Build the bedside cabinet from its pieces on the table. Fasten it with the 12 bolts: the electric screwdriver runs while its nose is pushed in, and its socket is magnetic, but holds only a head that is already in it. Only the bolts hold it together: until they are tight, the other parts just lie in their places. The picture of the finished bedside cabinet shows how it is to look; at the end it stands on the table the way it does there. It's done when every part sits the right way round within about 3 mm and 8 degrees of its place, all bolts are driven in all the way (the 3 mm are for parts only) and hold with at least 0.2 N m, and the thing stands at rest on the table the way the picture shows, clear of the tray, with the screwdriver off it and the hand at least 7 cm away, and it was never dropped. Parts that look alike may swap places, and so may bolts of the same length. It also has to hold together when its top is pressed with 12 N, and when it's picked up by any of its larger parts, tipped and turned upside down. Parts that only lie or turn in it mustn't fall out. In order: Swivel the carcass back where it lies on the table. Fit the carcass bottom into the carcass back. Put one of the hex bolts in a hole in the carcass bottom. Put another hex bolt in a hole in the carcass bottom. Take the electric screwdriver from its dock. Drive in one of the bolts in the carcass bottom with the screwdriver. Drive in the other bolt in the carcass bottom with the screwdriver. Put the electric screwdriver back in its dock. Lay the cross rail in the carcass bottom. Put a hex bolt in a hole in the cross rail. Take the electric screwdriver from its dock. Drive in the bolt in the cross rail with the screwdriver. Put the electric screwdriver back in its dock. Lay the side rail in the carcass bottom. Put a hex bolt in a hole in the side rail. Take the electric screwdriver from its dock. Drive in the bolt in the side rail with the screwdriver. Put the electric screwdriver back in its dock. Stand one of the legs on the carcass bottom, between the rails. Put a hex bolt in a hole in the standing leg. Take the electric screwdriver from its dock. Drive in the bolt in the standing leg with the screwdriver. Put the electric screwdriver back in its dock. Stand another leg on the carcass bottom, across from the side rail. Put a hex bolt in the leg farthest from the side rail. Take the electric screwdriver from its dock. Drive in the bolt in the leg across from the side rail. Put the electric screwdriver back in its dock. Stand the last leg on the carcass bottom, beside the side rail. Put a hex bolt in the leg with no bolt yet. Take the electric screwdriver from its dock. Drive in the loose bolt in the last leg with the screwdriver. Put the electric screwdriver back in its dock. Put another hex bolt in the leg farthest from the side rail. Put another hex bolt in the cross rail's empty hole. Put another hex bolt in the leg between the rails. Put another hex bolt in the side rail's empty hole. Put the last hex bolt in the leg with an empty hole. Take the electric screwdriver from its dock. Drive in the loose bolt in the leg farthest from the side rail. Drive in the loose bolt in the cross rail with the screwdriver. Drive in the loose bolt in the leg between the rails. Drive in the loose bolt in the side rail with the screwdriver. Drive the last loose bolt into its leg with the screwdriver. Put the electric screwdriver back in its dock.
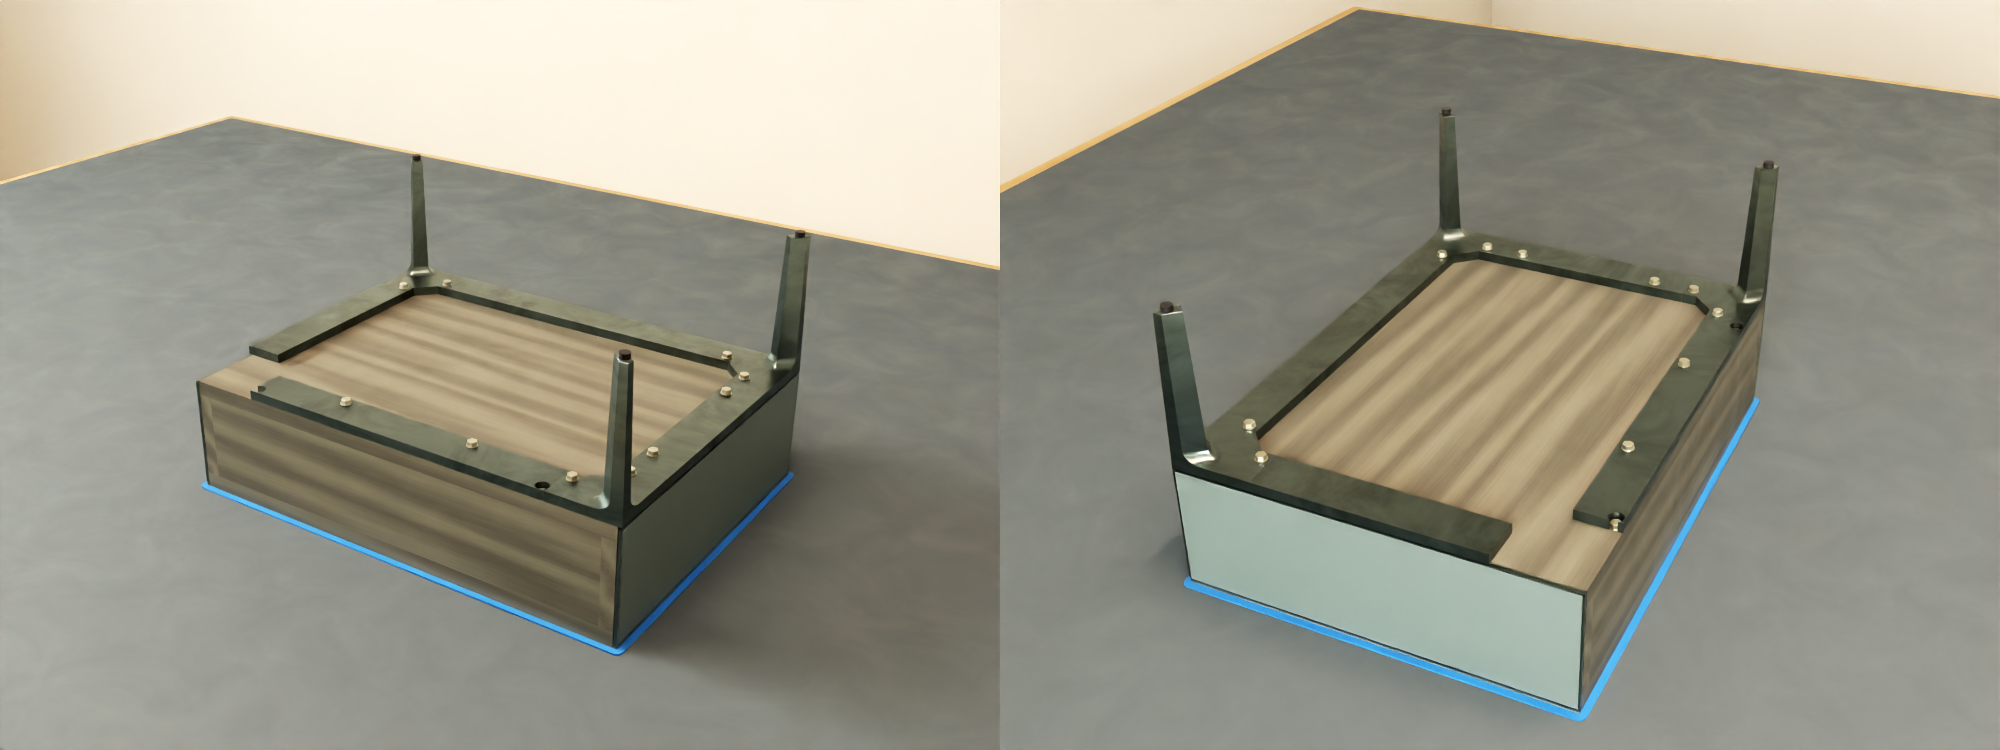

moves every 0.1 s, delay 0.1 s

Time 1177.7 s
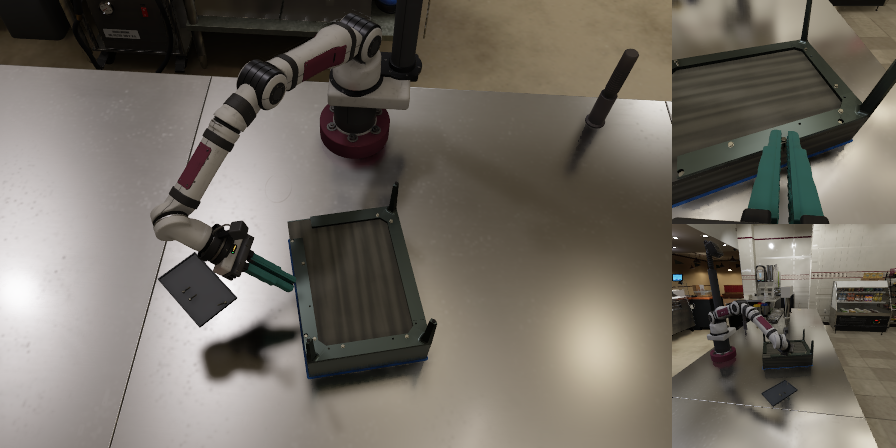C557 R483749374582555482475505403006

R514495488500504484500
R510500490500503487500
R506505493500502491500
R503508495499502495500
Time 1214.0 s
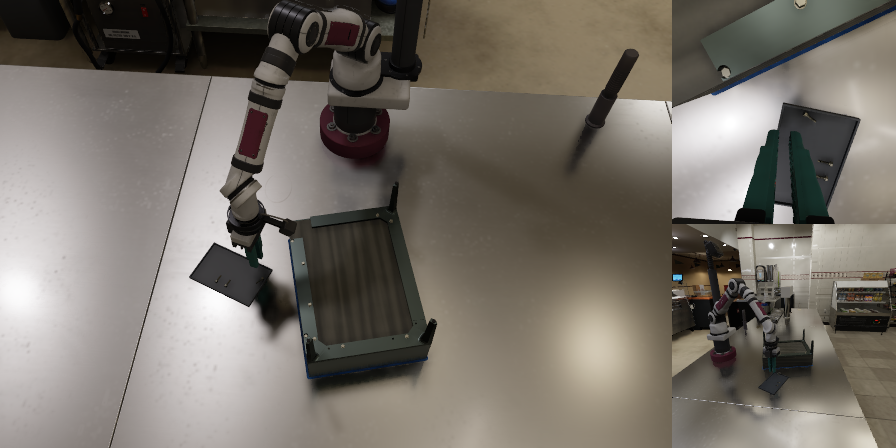C557 R459771400499600500469500405011

R491496495501481500500
R492496495501480500500
R492496495500480500500
R492497495500481500500
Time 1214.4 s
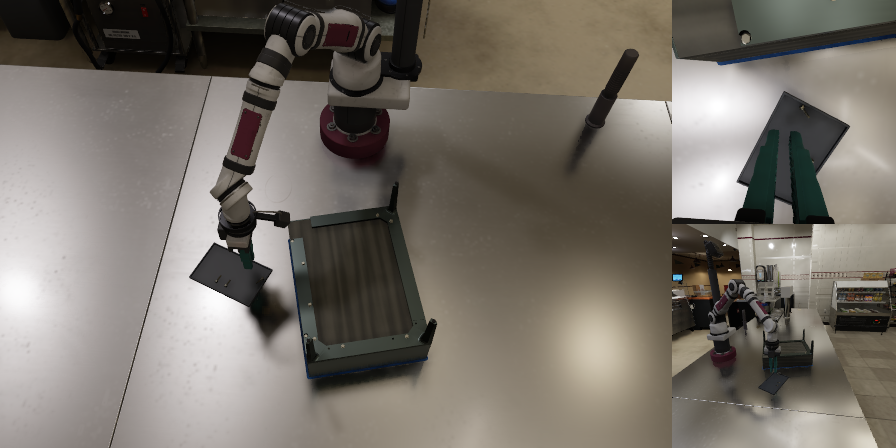C557 R455769397499600501497501400011

R492497495500481500500
R491495495500480500500
R491494495500480500500
R493495496500481500500
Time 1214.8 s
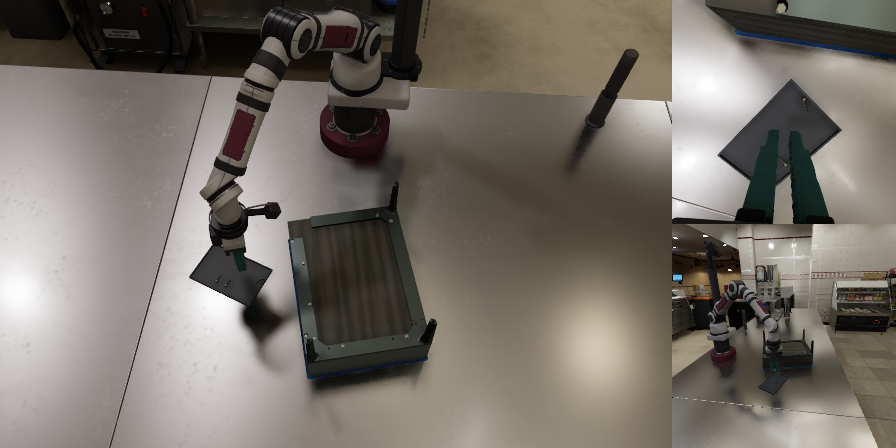C557 R451767395499600501529501404011

R493495496500481500500
R493496496500481500500
R493496496500481500500
R493496495500480500500
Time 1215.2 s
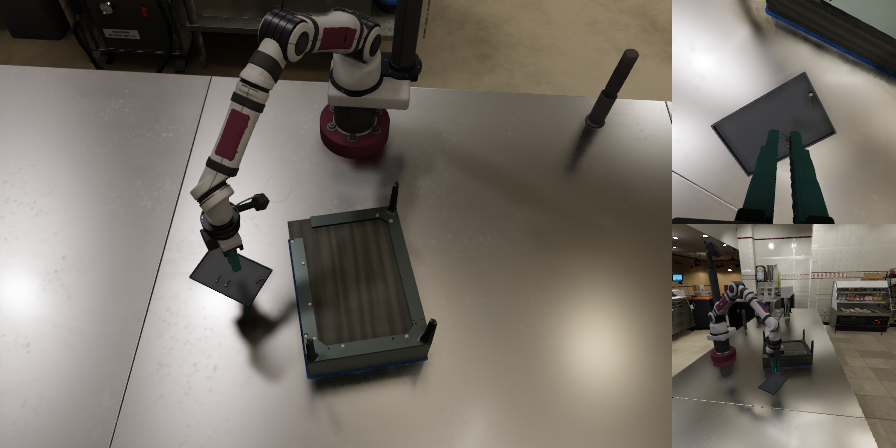C557 R448765393499600501554501416011

R493495496500480500500
R492495496499481500500
R492496497499481500500
R492496497500481500500
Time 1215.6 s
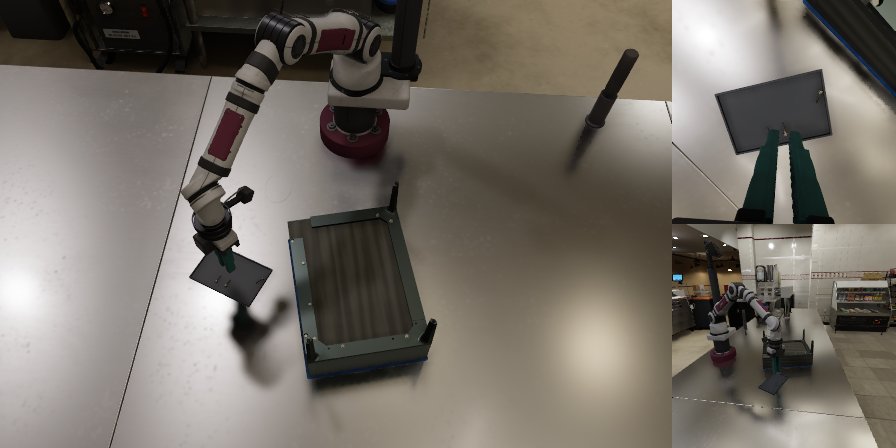C557 R445763392500600500576500435011

R493496497500483501500
R493496497500485501500
R495497497500489500500
R497499498500493500500
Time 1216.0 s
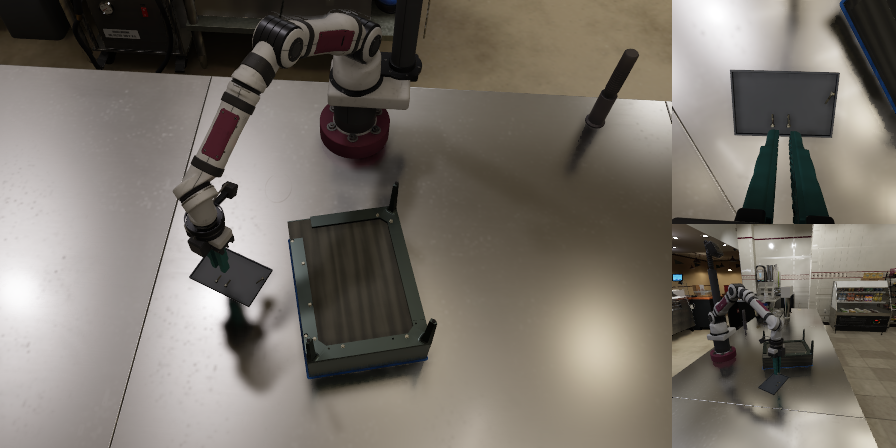C557 R443762391499600500588500453011

R499500499
hold
hold
hold
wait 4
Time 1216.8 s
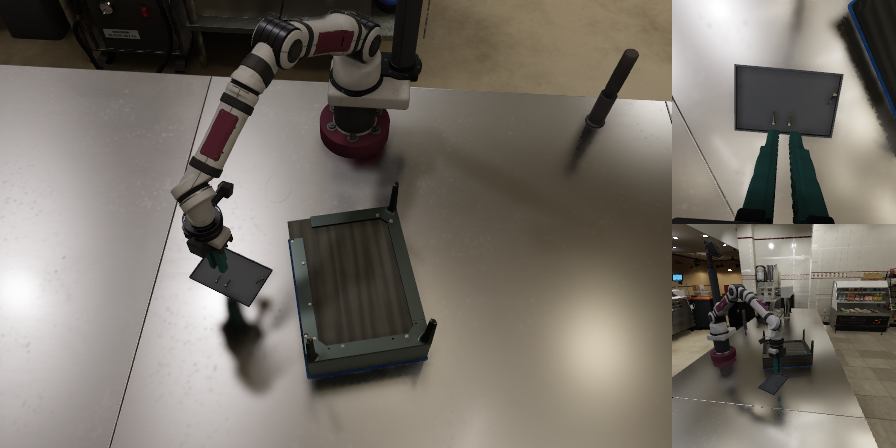C557 R442762390499600500589501455011

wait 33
R500500500500501500500
R500500500500503500500
R500501500500507500500
R499501500501511499500
R498501500501515499500
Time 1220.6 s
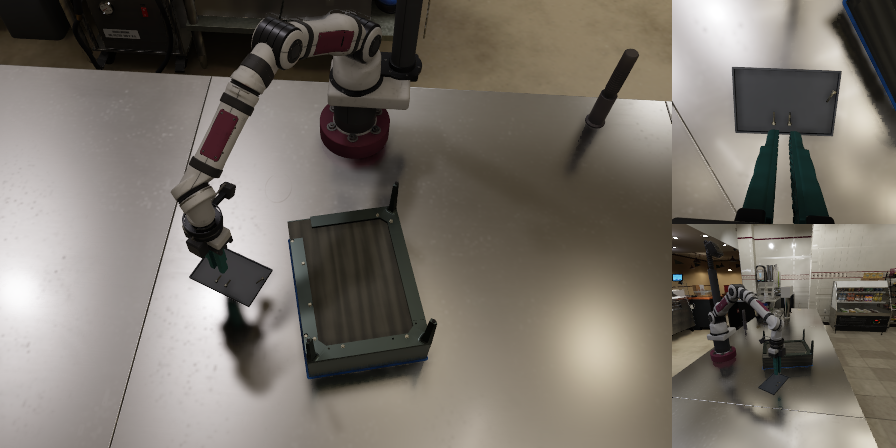C557 R442762390500600500585501447011

R498502500501517500500
R498502499501519500500
R499502499502519500500
R499502500502519500500
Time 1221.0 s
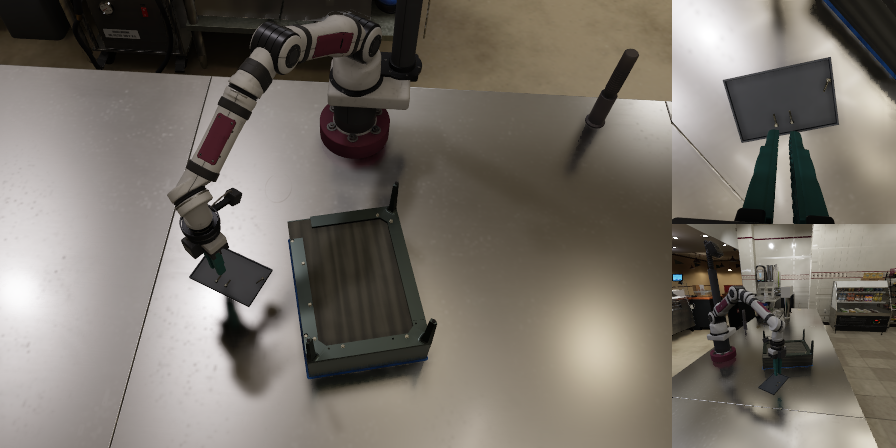C557 R441763390500600502568502426011

R498502499501519500500
R498502499501519500500
R498502498502519500500
R499503499502520500500
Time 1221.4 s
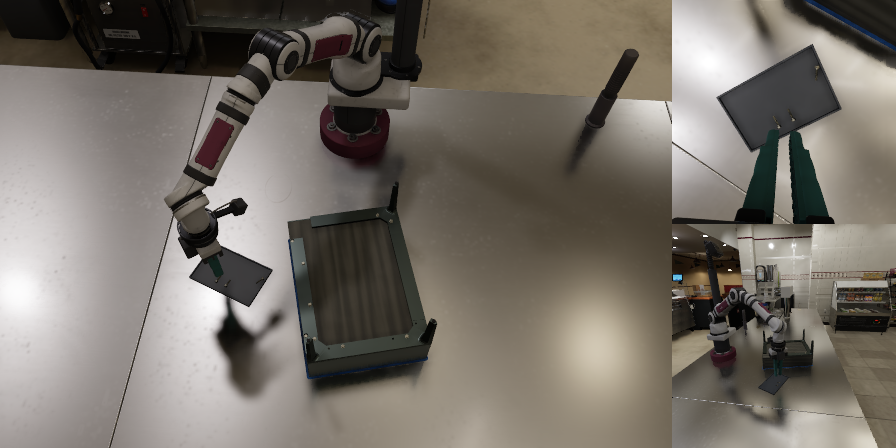C557 R441763390501600505545504411011

R498502499501519501500
R498502500501519501500
R499502500502519501500
R499502500502519501500
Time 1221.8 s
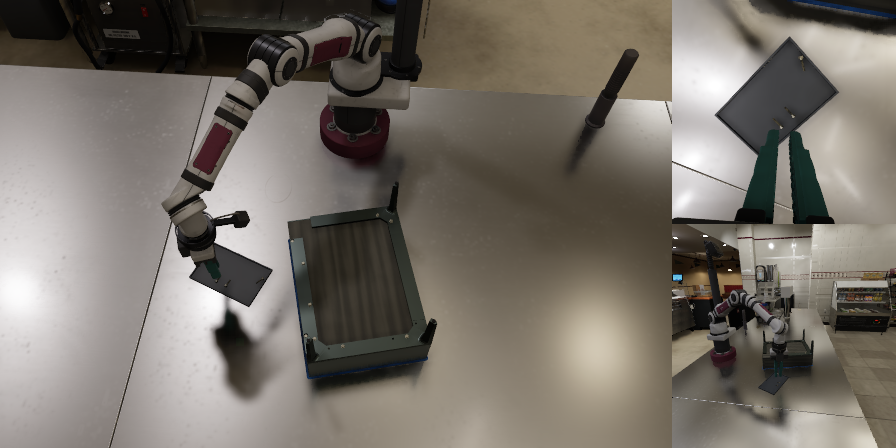C557 R440764390502600507518506402011

R499502500502519501500
R498503500501519501500
R498504499501519501500
R499503499502519501500
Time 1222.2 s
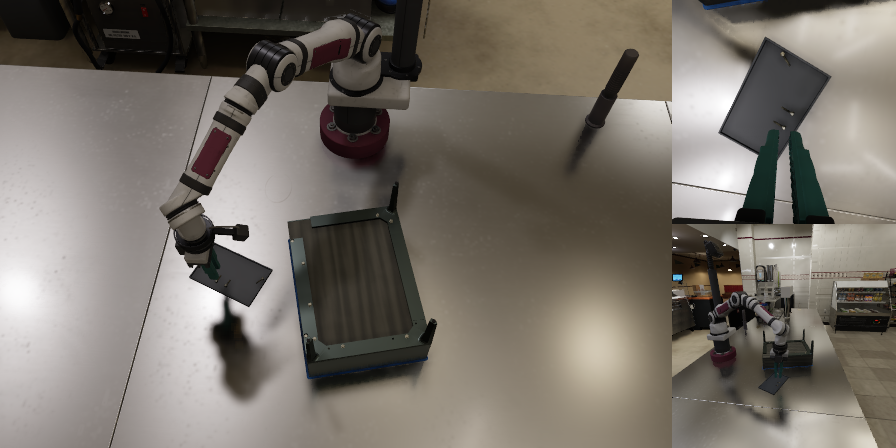C557 R440766390503600508490509401011

R500502500502520501500
R499502500502519501500
R499502500502519501500
R499502500502519502500
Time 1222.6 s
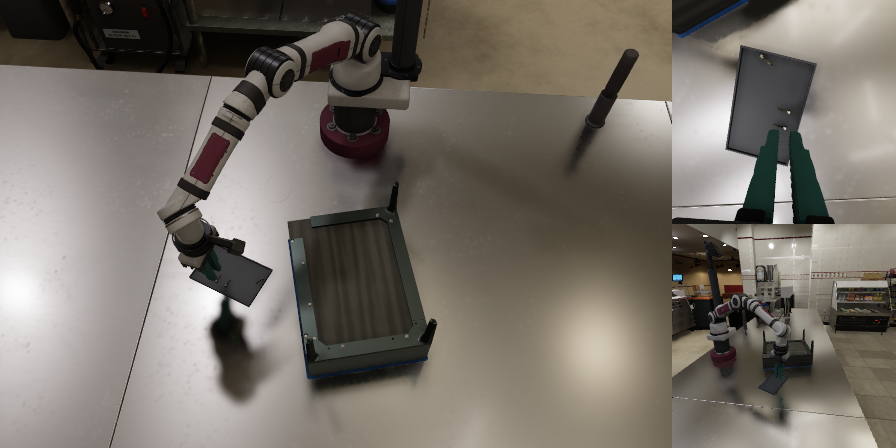C557 R439766389504599511462511408011

R499503500502519502500
R499503500502519502500
R499502500502519502500
R499502500502519502500
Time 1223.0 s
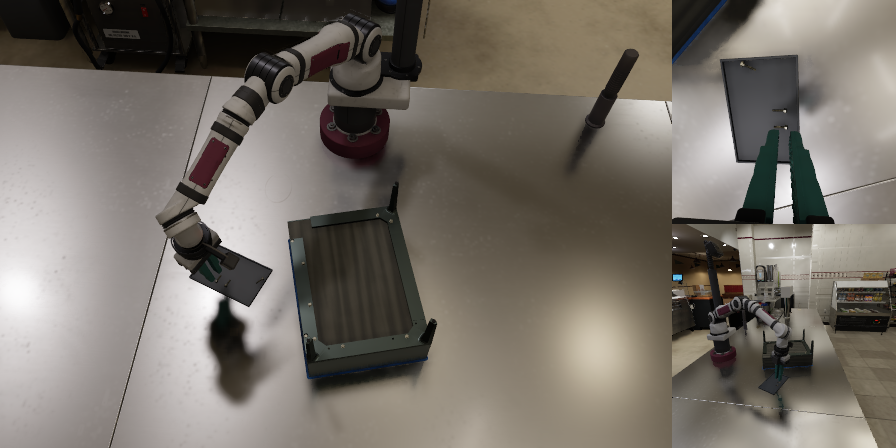C557 R439767390504599512441513420011

R499502500501519502500
R499502500502519502500
R499502500502519502500
R499503499502519502500
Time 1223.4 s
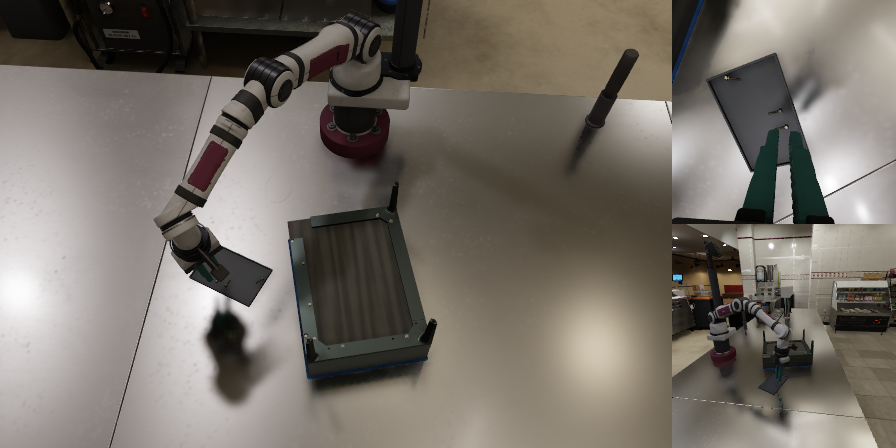C557 R439768389505599514419512443011

R499503499502519502500
R499503500502519502500
R499502500502519502500
R499502500502519502500
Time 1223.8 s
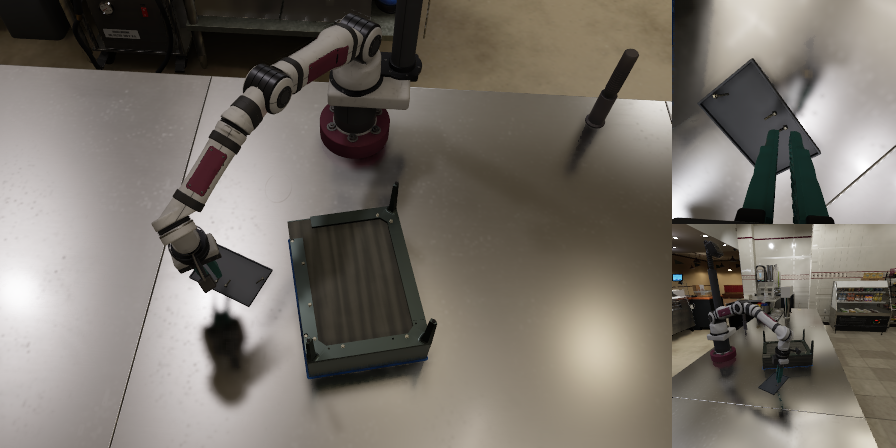C557 R438769389507599516406511469011

R499502501502519503500
R499502501502519503500
R500502500503519503500
R500503500503519502500
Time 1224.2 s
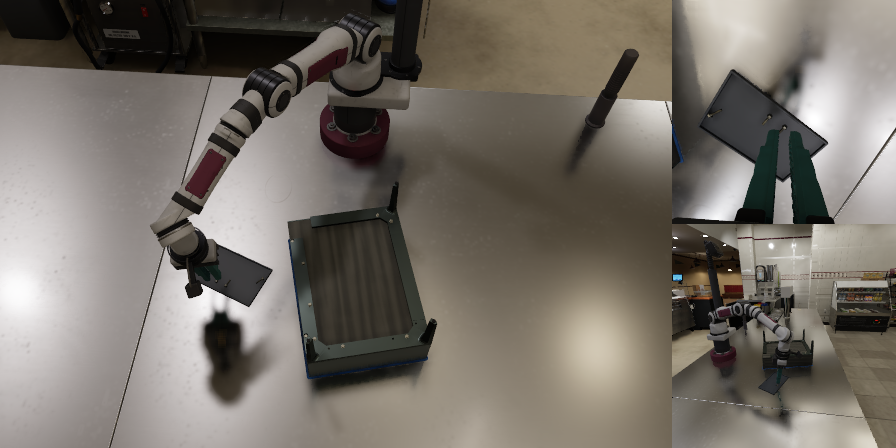C557 R438770390507598517400508496011

R500503500502519502500
R499502500502519503500
R499502500503519503500
R500502500503517503500
